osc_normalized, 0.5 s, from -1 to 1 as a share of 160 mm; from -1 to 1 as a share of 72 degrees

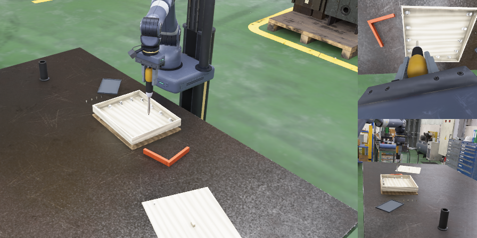R 502 375 251, 0 -1 -100, 24 -97 1, 36. Base. Camera 1514 1558 1062, -60 -59 -54, -73 68 5

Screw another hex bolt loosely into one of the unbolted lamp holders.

[-0.031, 0.151, -0.244, -0.002, 0.000, 0.012, 1.00, 0.000, 0.000, 0.000]
